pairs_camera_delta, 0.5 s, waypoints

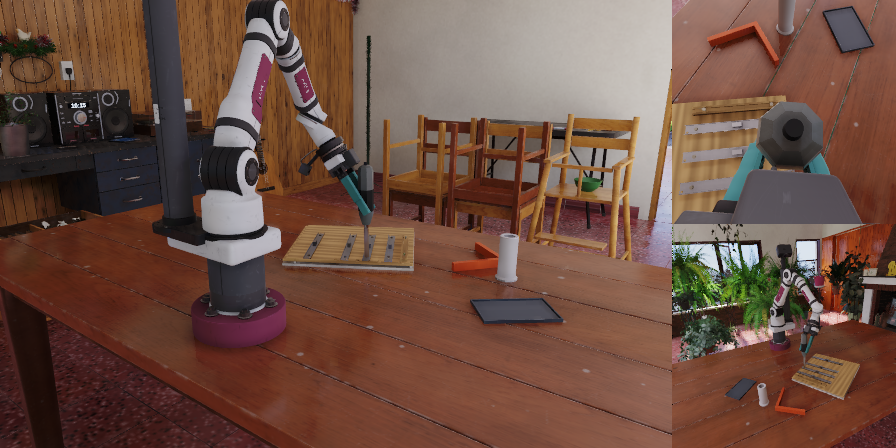R 72 -39 1256, 53 85 6, -32 27 -91, 34. Camera 457, -1 -96 -28

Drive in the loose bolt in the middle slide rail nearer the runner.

position x=+1 y=+3 z=+0 rotation rx=+0.2 ry=+0.0 rz=+0.0 grip=-14
